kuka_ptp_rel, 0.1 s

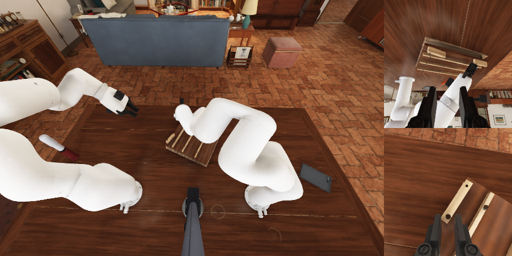R joints -85 -39 130 120 10 8 -142, 515 73 90, 58 6 -81, 15 -99 3, 17. L joints 24 -20 -42 134 26 74 65, 414 328 250, 0 -64 -77, 100 0 0, 30. Camera -87 2 799, 59 2 -81, 3 -100 0

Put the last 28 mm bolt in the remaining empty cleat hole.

R: PTP_REL {A1 0.33, A2 1.94, A3 -1.16, A4 0.20, A5 -0.26, A6 2.73, A7 -0.06}
